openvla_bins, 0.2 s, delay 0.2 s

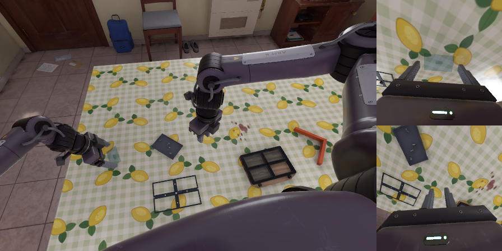R 57 40 663, 0 57 82, 71 -58 41, 26. L -315 118 729, 34 38 86, -48 -72 50, 98. Base. Head -20 55. Camera 699, 0 -57 -82

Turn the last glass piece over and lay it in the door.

128 128 128 128 128 128 60 129 129 131 128 128 128 226 128 128 128 128 128
